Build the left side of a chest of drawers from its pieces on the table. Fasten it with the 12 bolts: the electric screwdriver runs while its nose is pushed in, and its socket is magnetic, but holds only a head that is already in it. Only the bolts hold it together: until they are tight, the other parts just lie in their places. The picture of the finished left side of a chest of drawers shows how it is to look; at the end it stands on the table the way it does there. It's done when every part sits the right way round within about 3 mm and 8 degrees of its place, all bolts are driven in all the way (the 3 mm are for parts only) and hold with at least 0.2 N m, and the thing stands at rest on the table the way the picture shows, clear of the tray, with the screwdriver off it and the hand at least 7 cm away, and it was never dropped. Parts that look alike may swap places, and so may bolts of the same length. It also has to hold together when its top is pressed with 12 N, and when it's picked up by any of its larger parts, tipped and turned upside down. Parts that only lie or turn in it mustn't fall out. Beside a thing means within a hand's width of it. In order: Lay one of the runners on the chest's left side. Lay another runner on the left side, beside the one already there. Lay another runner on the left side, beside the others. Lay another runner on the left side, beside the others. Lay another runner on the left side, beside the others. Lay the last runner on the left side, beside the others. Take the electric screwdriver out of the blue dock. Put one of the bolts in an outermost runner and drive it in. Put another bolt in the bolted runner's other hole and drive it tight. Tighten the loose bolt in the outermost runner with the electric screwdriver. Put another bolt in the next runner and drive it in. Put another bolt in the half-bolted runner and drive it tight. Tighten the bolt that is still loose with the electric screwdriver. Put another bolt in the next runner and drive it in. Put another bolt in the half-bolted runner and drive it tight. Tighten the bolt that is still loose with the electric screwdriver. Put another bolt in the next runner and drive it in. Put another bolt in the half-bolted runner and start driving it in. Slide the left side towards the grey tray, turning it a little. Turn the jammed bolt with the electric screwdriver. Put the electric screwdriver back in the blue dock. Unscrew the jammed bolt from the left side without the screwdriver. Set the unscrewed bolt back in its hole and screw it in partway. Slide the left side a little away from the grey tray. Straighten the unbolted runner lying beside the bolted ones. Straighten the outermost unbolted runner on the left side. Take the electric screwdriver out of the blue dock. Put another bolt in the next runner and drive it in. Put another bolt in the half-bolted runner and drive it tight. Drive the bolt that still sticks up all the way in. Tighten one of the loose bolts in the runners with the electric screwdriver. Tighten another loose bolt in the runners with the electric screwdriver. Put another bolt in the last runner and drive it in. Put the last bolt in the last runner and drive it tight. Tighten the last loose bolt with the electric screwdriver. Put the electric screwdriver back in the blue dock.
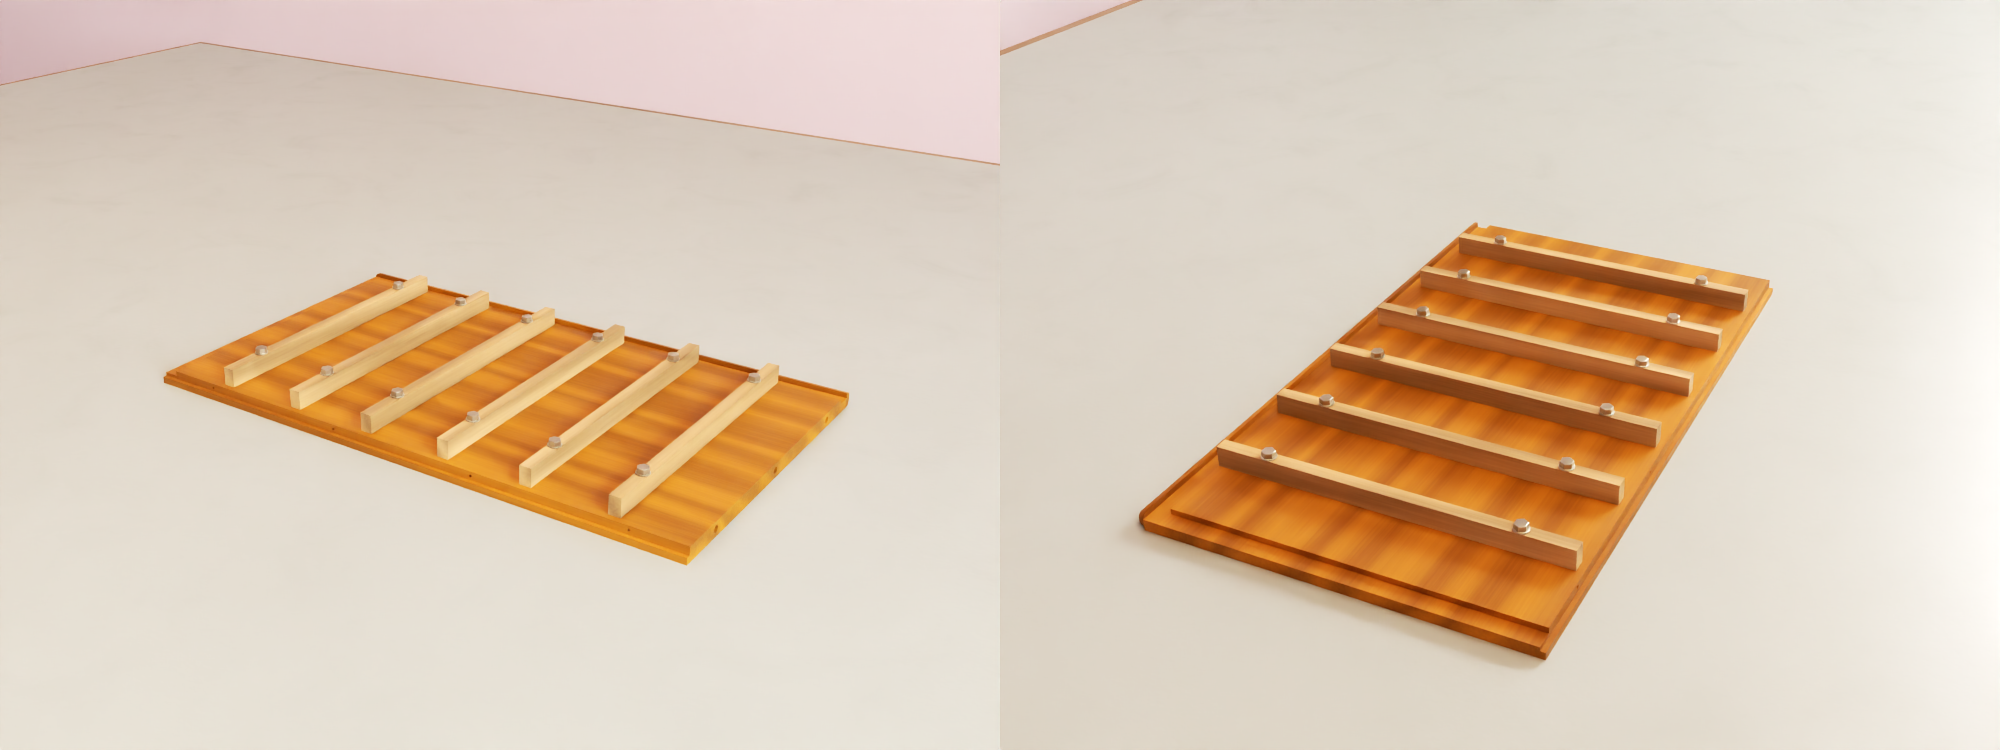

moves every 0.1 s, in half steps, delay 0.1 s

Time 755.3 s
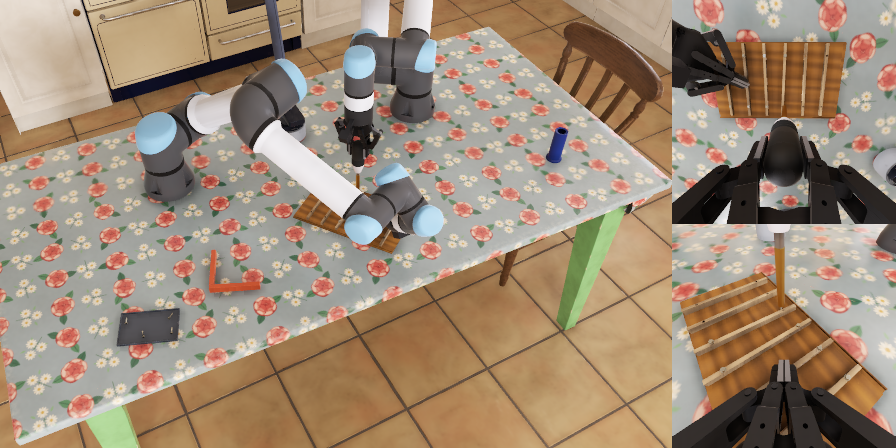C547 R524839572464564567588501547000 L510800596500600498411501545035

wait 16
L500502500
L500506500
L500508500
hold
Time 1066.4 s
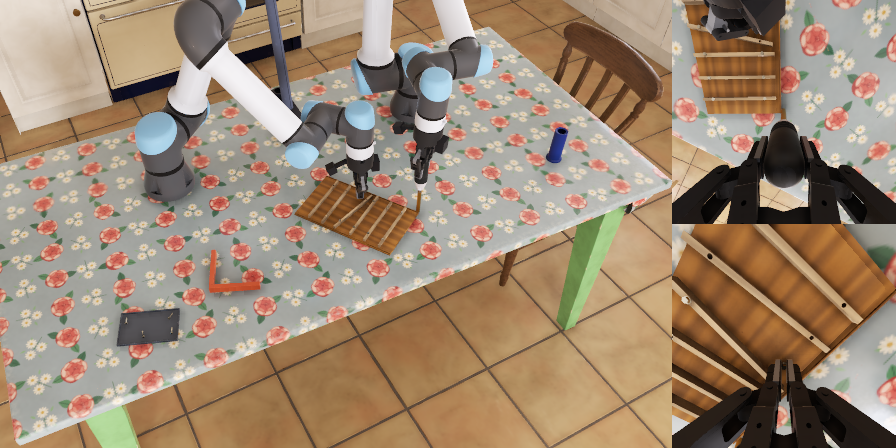C547 R512839596501600501476500597005 L553805583497600503552499585035

R500500500498396499500
R500500500498396499500
R500500500500398500500
R500500500500398500500
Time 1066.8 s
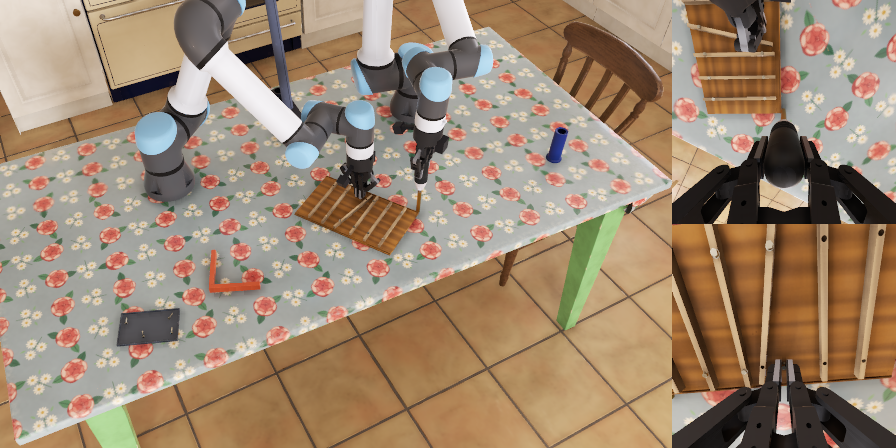C547 R512839596501600500415501552005 L553805583497600503552499585035

R500500500500398500500
R500500500500398500500
R501500498500396500500
R500500500500398500500
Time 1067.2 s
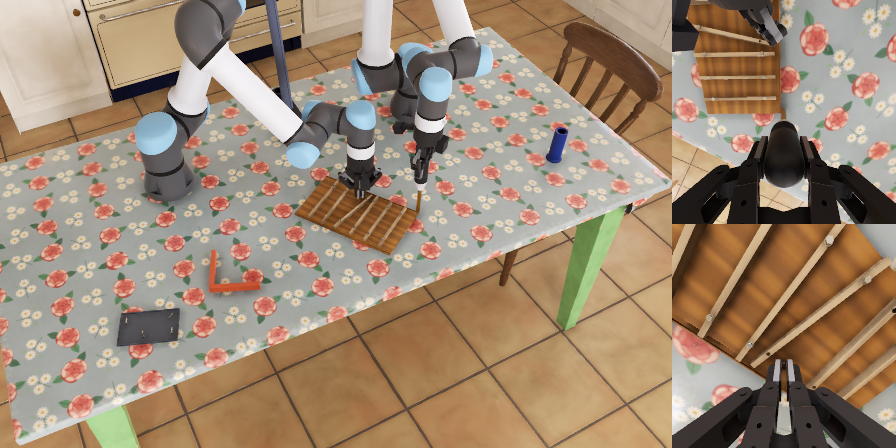C547 R512839596500600501403500477005 L553805583497600503552499585035

R500500500500410500500
R500500500500428500500
R500500500500458500500
hold
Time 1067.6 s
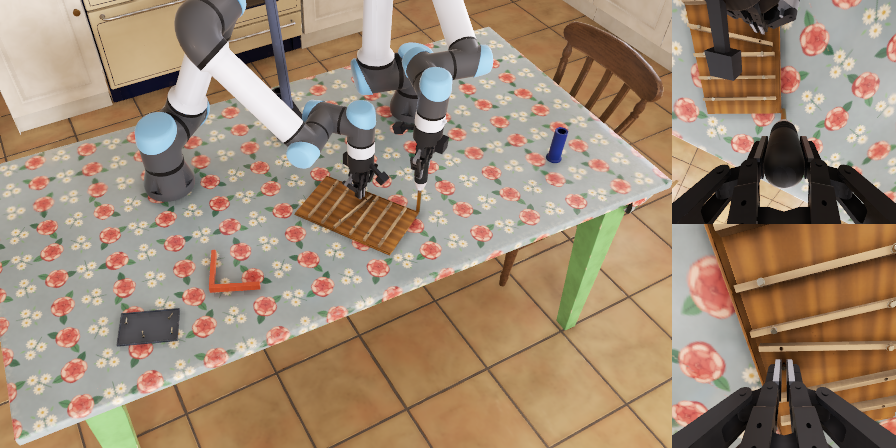C547 R512839596500600500434500425005 L553805583497600503552499585035

R500500500500498500500
hold
hold
hold
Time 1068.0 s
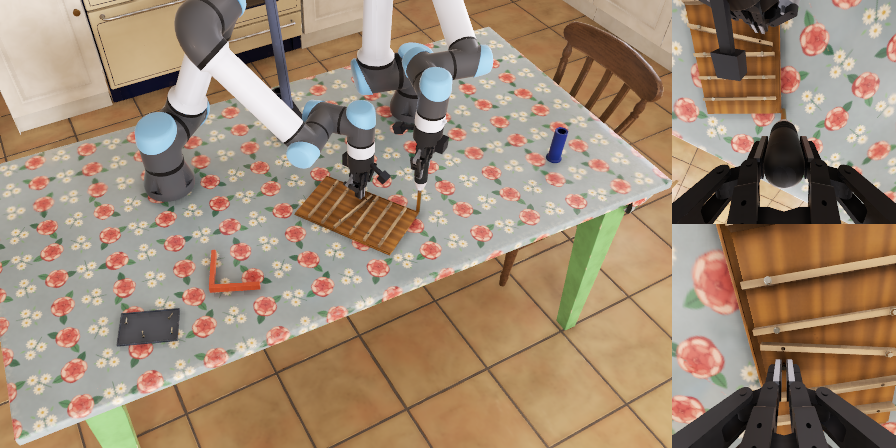C547 R512839596500600500436500423005 L553805583497600503552499585035

R500500500500500500514
R500500500500500500506
hold
hold
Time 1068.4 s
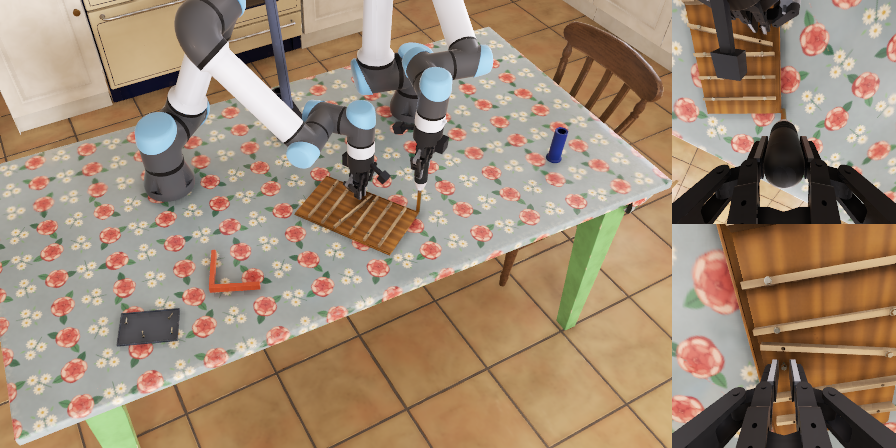C547 R512839596500600500436500423012 L553805583497600503552499585035

hold
hold
R500500500500504500500
R500500500500528500500
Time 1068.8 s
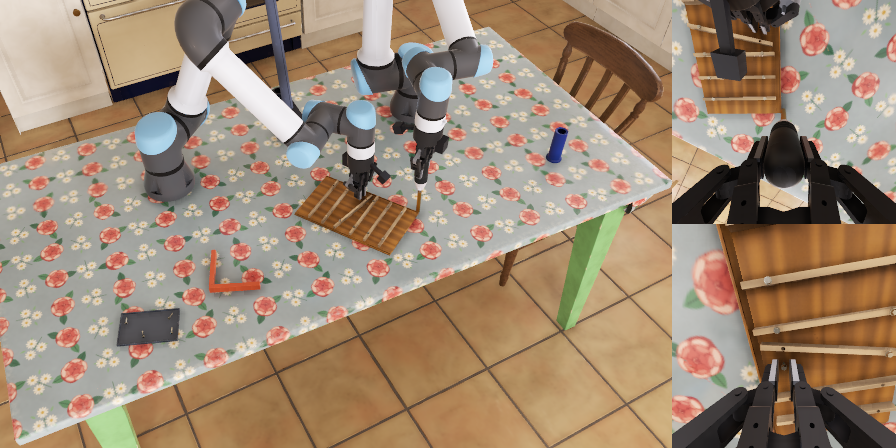C547 R512839596500600500436500424012 L553805583497600503552499585035

R500500500500558500500
R500500500500582500500
R500500500500594500500
R500500500500600500500
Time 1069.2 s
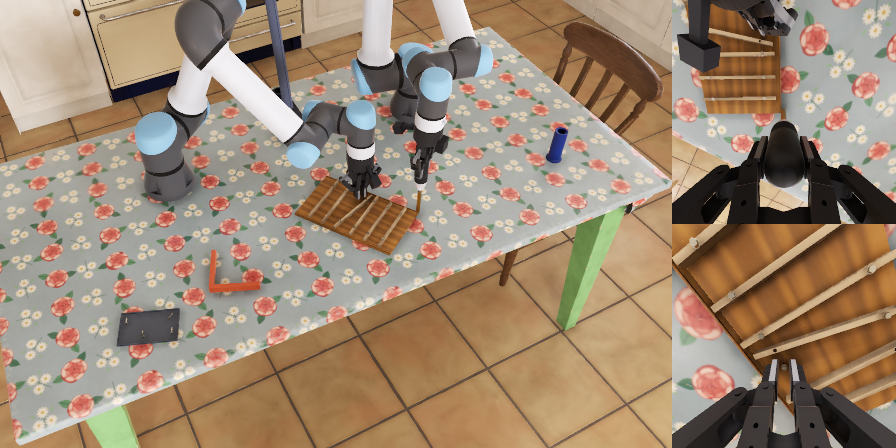C547 R512839596500600501408500462012 L553805583497600503552499585035

R500500500500602500500
R500500500500602500500
R500500500500602500500
R500500500500602500500
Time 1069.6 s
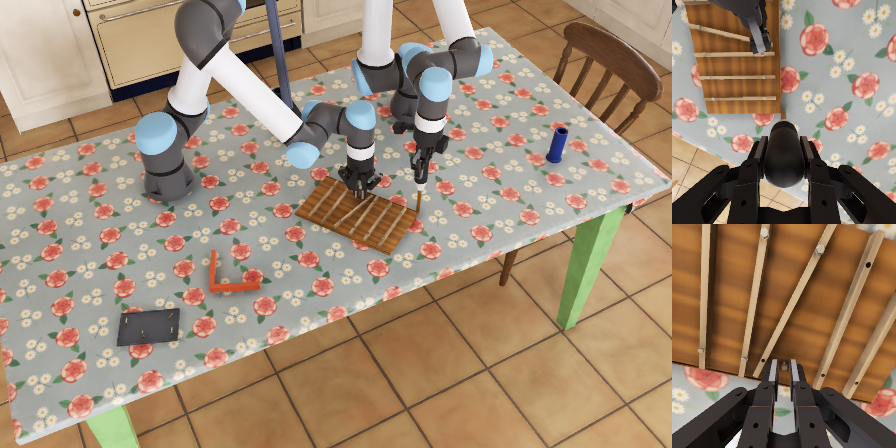C547 R512839596501600501407501538012 L553805583496600503552499585035

R500500500500604500500
R500500500500602500500
R500500500500602500500
R502500501500602500500
